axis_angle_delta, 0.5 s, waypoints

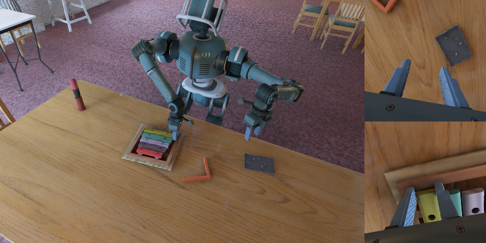R 403 34 803, 0 0 -100, 98 18 0, 31. L 451 410 1028, 0 -1 -100, -87 50 0, 46. Base. Camera 1203 427 1718, -67 -30 -67, -43 90 3

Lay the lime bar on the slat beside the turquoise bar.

right position: 0.0 -0.1 -0.1; rotation: 0.22 0.59 -0.78 0.9; gripper: 4.6
left position: 0.0 0.0 0.0
base: 0.0 0.0 0.0
